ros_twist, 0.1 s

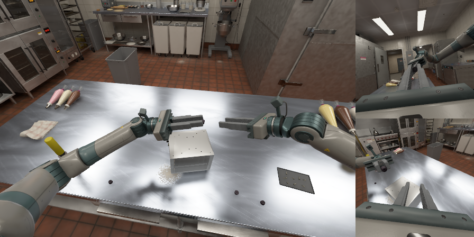R 602 -112 308, 47 73 -50, 76 -62 -18, 36. L 545 -6 358, 0 -96 29, -100 0 0, 18. Camera 137 12 752, 71 11 -69, 15 -99 0

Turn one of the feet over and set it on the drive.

right_twist: {linear: {x: -0.020, y: 0.025, z: 0.015}, angular: {x: 0.56, y: 0.34, z: -0.19}}
right_gripper: {position: 0.036}
left_twist: {linear: {x: 0.000, y: 0.000, z: 0.000}, angular: {x: 0.00, y: 0.00, z: 0.00}}
left_gripper: {position: 0.010}
